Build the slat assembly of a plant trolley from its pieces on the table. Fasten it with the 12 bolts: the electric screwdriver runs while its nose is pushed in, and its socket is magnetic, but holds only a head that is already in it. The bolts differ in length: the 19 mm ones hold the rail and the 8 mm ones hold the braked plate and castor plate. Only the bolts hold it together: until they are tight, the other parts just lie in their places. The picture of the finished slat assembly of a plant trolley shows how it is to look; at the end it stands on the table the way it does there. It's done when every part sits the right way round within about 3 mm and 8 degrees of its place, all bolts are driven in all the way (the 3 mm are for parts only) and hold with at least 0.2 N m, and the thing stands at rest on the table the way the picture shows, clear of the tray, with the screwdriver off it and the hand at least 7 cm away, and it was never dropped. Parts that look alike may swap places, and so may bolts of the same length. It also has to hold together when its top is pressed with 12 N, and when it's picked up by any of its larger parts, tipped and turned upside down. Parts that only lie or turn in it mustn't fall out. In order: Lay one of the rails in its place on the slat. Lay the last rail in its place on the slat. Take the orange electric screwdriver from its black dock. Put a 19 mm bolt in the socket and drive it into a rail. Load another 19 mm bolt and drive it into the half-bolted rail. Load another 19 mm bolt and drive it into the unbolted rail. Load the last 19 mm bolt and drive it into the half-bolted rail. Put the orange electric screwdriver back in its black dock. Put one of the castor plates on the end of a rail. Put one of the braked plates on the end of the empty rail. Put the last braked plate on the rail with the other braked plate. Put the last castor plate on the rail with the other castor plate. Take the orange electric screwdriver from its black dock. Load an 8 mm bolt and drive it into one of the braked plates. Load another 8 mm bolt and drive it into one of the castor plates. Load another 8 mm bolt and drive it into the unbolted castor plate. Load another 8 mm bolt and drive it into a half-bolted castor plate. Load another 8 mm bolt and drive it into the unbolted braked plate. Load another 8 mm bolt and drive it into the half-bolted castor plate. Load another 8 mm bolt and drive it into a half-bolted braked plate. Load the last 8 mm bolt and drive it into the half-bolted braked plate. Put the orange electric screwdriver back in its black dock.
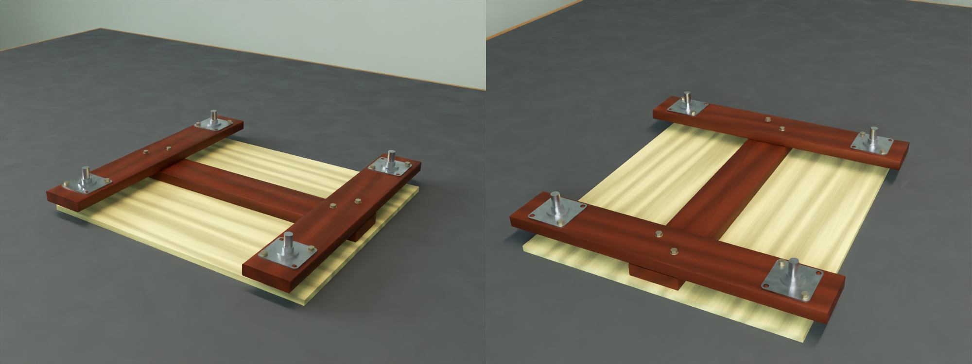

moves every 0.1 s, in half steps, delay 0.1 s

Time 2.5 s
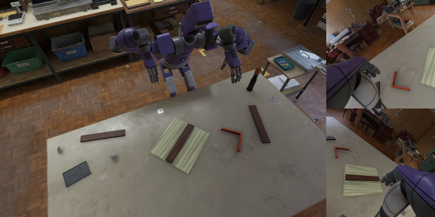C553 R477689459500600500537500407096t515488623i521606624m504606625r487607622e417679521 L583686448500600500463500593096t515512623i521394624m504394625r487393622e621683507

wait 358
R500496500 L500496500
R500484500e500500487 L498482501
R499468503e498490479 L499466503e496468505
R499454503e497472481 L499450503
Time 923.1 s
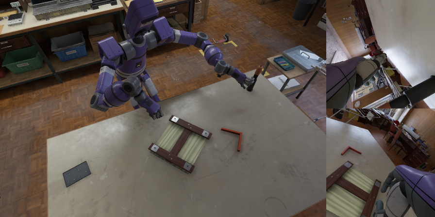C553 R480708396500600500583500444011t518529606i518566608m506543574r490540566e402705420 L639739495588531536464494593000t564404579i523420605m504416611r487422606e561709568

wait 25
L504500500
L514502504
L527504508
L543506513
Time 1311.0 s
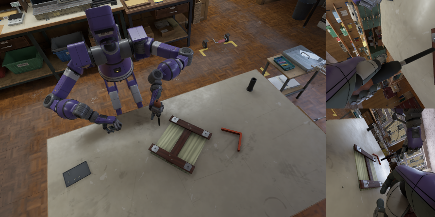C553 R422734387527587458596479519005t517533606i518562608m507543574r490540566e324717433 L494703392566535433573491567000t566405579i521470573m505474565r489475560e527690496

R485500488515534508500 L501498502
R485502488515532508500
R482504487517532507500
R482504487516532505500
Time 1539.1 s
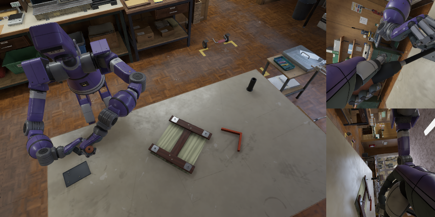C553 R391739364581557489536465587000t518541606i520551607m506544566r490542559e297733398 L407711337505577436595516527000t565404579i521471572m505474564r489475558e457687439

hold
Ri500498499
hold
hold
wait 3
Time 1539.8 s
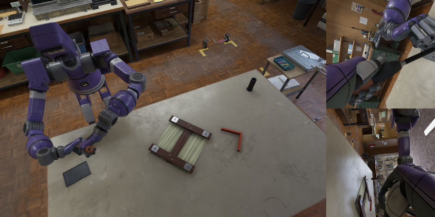C553 R391739364581557489536465587000t517541606i519551607m506544567r490541559e297733398 L407711337505577437595516527000t565404579i521471572m505474564r489475558e457687439

hold
hold
hold
hold
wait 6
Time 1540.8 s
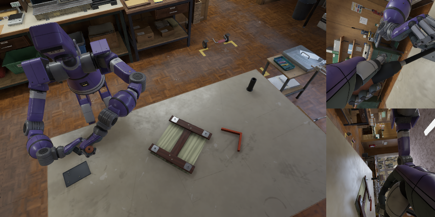C553 R391739364581557489536465587000t517541606i519551607m506544567r490541559e297733398 L407711337505577437595516527000t565404579i521471572m505474564r489475558e457687439

hold
hold
hold
hold
hold
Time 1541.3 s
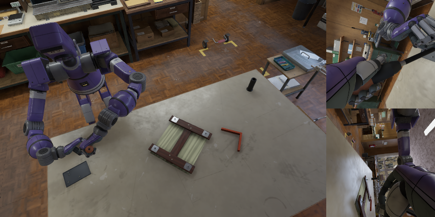C553 R391739364581557489536465587000t517541606i519551607m506544567r490541559e297733398 L407711337505577437595516527000t565404579i521471572m505474564r489475558e457687439

hold
hold
hold
hold
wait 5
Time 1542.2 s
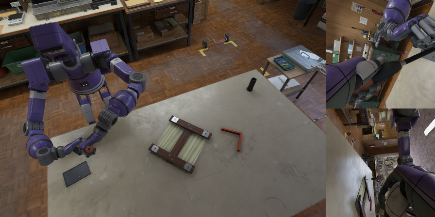C553 R391739364581557489536465587000t517541606i519551607m506544567r490541559e297733398 L407711337505577437595516527000t565404579i521471572m505474564r489475558e457687439

hold
hold
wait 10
R496498502i500499499m500500501r500500501 L500496500
R490492503t500500499i500501500m500499503r500500503 L504488495
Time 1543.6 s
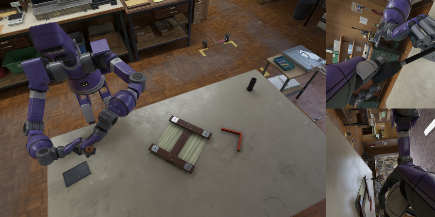C553 R391739364581557489536465587000t517541606i519551607m506544567r490541559e297733398 L407711337505577437595516527000t565404579i521471572m505474564r489475558e457687439

R479486502501502502500t500497500i499505500m500499505r500499505 L507480492
R463478499502504504500t500493501i499509501m500501504r500499505e462486500 L513476491
R454476495503510505500t500495501i499505501m500501504r500499504 L523478497501496497500
R455482488504518507500t500494501i499505501m500500502 L537488510497492495500
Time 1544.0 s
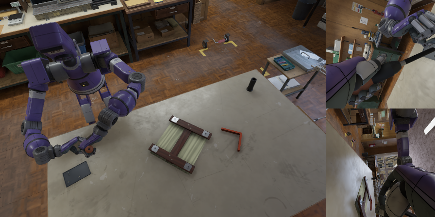C553 R388737365581558489537465586000t517540606i519554607m506543570r490541563e292732398 L408708336505577437595516527000t565404579i521471572m505474564r489475558e456685438

R456490480506524511500m500500502 L552500527494488489500e537488539
R457498475506530515500m500500501 L567510542493484486500
R459502474507534517500t500499500m500500501 L574514551491480482500
R460502471508534516500 L579518556491480482500
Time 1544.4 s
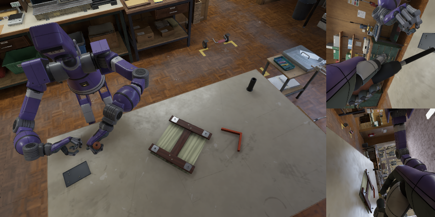C553 R377734360572565478554466577004t517533607i518560608m507544573r490540566e282729400 L419707340516574434593511535000t565404579i521471572m505474564r489475558e462683445

R460504471508534516500 L580518557491480482500e545498576
R461506469507534517500 L580520557491480482500
R463504468507534517500 L580520557489480483500
R465504469508534516500 L582522556491478482500
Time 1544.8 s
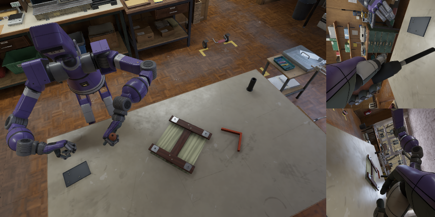C553 R367735353556575465576470558005t517533607i518561608m507544574r490540566e273724402 L437711352536565432588502548000t565404579i521471572m505474564r489475558e472684461

R468502474510534515500 L583520556491478482500
R471502479510534515500 L583520556491478482500
R477500483512536514500 L587524554491478482500
R485500488513536511500 L585522550491480482500e509512565
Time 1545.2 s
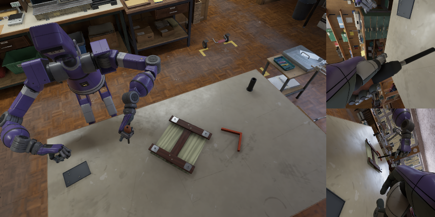C553 R360736347537583458591477535005t517533607i518561608m507544574r490540566e267719403 L456715364554553435579496562000t565404579i521471572m505474564r489475557e478688478

R491500491513536511500 L580524548491480482500
R495500496515534510500 L569526545492482484500
R498500496516534510500 L555528536492486489500
R498500496517534507500 L541534526495490491500
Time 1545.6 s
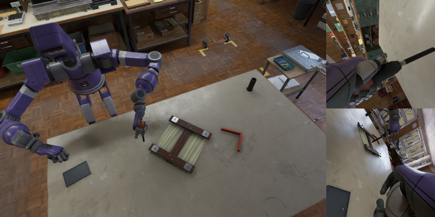C553 R357737345519590460598483508005t517533607i518561608m507544574r490540566e267716402 L473720374569541440568491572000t565404579i521471572m505474564r489475557e479691490

R498500496518534504500 L526538516497492495500
R496502497518536504500 L514540509
R496500497518536504500 L505538506
R496500497517534502500 L500526504
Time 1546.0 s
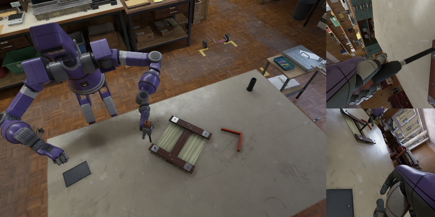C553 R355737345506595469597488480005t517533607i518561608m507544574r490540566e269716400 L480728378574536443564491576000t565404579i521471572m505474564r489475557e479694495

R496500497519534501500 L499514503
R496500497518536500500 L498504501
R495500496517536498500
R495502498517532498500e510496493
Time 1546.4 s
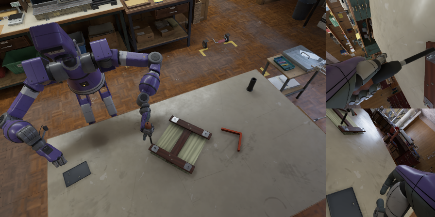C553 R354737345499598480590492458005t517533607i518561608m507544574r490540566e272716398 L480732379574536443564491577000t565404579i521471572m505474564r489475557e478696495

R494500497517530498500
R495500496514528497500
R496500497512524496500
R497500499510520497500
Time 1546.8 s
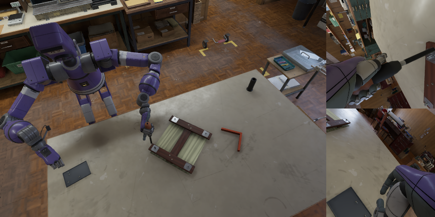C553 R353737344497600494576498434005t517533607i518561608m507544574r490540566e275716396 L480732379574536443564491577000t565404579i521471572m505474564r489475557e478696495

R497500499506514499500
R496500497504510500500
hold
R497500499502502499500
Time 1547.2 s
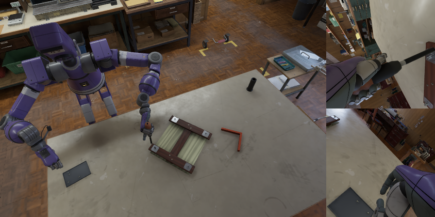C553 R353737344498600499567501426005t517533607i518561608m507544574r490540566e276716396 L480732379574536443564491576000t565404579i521471572m505474564r489475557e478696495

hold
hold
hold
hold
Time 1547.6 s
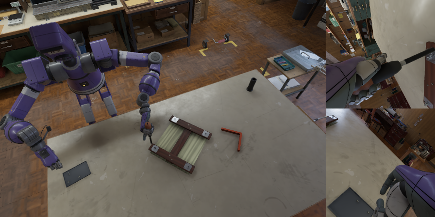C553 R352737344499600500567501426005t517533607i518561608m507544574r490540566e276716396 L480732379574536443564491576000t565404579i521471572m505474564r489475557e478696495

hold
hold
hold
hold
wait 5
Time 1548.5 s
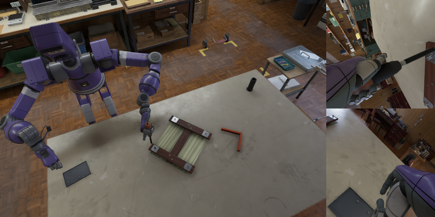C553 R352737344499600500567501426005t517533607i518561608m507544574r490540566e276716396 L480732379574536443564491576000t565404579i521471572m505474564r489475557e478696495

hold
hold
hold
hold
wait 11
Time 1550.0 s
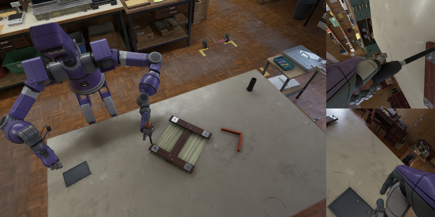C553 R352737344499600500567501426005t517533607i518561608m507544574r490540566e276716396 L480732379574536443564491576000t565404579i521471572m505474564r489475557e478696495

hold
hold
hold
hold
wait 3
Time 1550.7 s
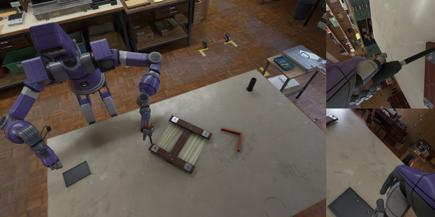C553 R352737344499600500567501426005t517533607i518561608m507544574r490540566e276716396 L480732379574536443564491576000t565404579i521471572m505474564r489475557e478696495

hold
hold
hold
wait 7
L500500500
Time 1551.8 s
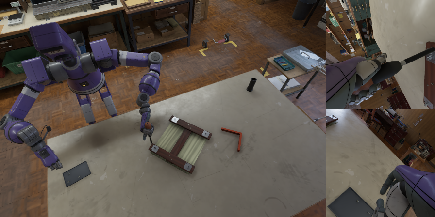C553 R352737344499600500567501426005t517533607i518561608m507544574r490540566e276716396 L480732379574536443564491576000t565404579i521471572m505474564r489475557e478696495

L505502497
L511504494
L516506492
L519508490
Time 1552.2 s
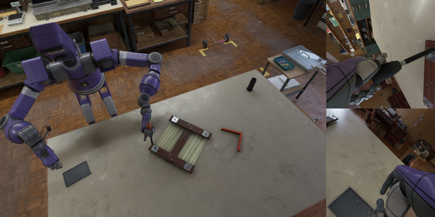C553 R352737344499600500567501426005t517533607i518561608m507544574r490540566e276716396 L482733378574536443564491577000t565404579i521471572m505474564r489475557e478696494

L516508492
L506508495
L502504499
L500502500
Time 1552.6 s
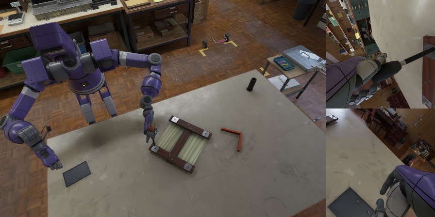C553 R352737344499600500567501426005t517533607i518561608m507544574r490540566e276716396 L484734376574536443564491576000t565404579i521471572m505474564r489475557e478697493

L500504500
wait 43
L501502502
L502502504
L502502504
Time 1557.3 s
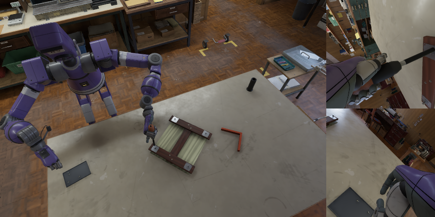C553 R352737344499600500567501426005t517533607i518561608m507544574r490540566e276716396 L485734376574536443564491576000t565404579i521471572m505474564r489475557e478697493

L502502504
hold
L499496503
L499498503
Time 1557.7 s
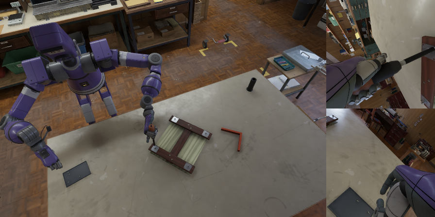C553 R352737344499600500567501426005t517533607i518561608m507544574r490540566e276716396 L485735377574536443564491577000t565404579i521470572m505474564r489475557e478697493

hold
hold
L500500500
L500500496502500499500
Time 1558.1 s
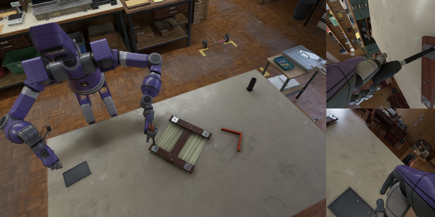C553 R352737344499600500567501426005t517533607i518561608m507544574r490540566e276716396 L485735377574536443564491577000t565404579i521470572m505474564r489475557e478697494

hold
L499500498
hold
hold
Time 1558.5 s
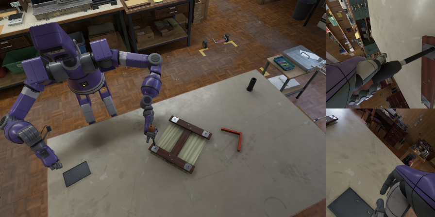C553 R352737344499600500567501426005t517533607i518561608m507544574r490540566e276716396 L485735376574536443564490577000t565404579i521470572m505474564r489475557e478697493

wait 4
L500502500
L500506500
L500510500
L500510500
L500512500
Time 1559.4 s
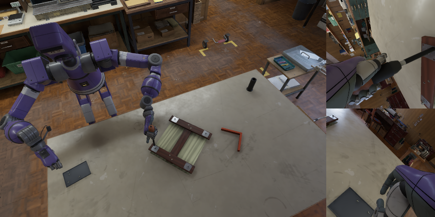C553 R352737344499600500567501426005t517533607i518561608m507544574r490540566e276716396 L485736376574536443564491577000t565404579i521471572m505474564r489475557e478697493

hold
Le499498498
hold
hold
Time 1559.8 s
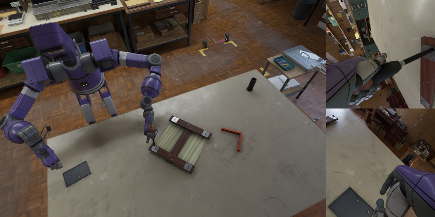C553 R352737344499600500567501426005t517533607i518561608m507544574r490540566e276716396 L485736376574536443564491577000t565404579i521471572m505474564r489475557e478697493

L500510500
hold
L500510500
hold
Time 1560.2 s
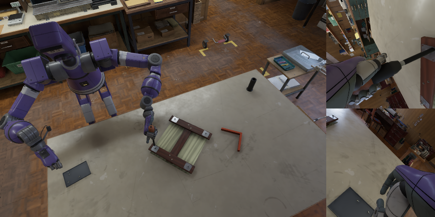C553 R352737344499600500567501426005t517533607i518561608m507544574r490540566e275716396 L485736376574536443564491577000t565404579i521471572m505474564r489475557e478697492

L501510502
hold
hold
L500510500499500498500
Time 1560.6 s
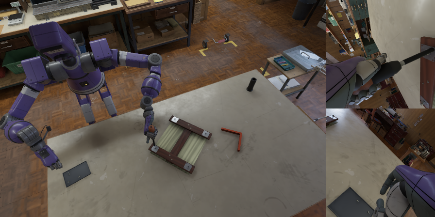C553 R352737344499600500567501426005t517533607i518561608m507544574r490540566e276716396 L485736376574536443564491577000t565404579i521471572m505474564r489475557e478697492

hold
hold
hold
hold
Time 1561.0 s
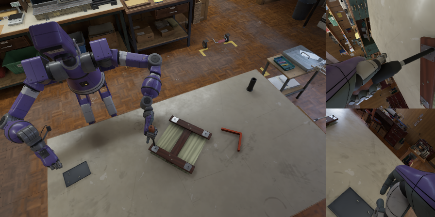C553 R352737344499600500567501426005t517533607i518561608m507544574r490540566e276716396 L485737376574536443564491577000t565404579i521471572m505474564r489475557e478697492

hold
hold
hold
hold
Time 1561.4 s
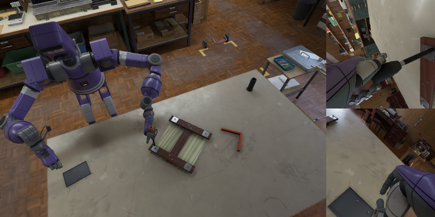C553 R352737344499600500567501426005t517533607i518561608m507544574r490540566e276716396 L485737376574536443564491577000t565404579i521471572m505474564r489475557e478697492

hold
hold
L501510502
hold
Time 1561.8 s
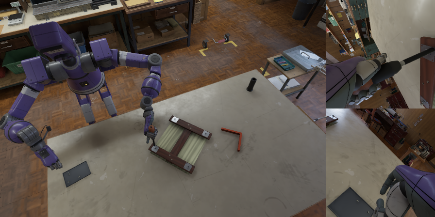C553 R352737344499600500567501426005t517533607i518561608m507544574r490540566e276716396 L485737376574536443564491577000t565404579i521471572m505474564r489475557e478697492

hold
L502508499
hold
hold
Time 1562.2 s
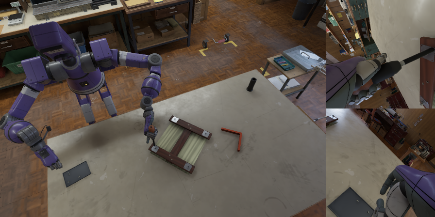C553 R352737344499600500567501426005t517533607i518561608m507544574r490540566e276716396 L485737376574536443564491577000t565404579i521471572m505474564r489475557e478697493

hold
L501510502
hold
hold
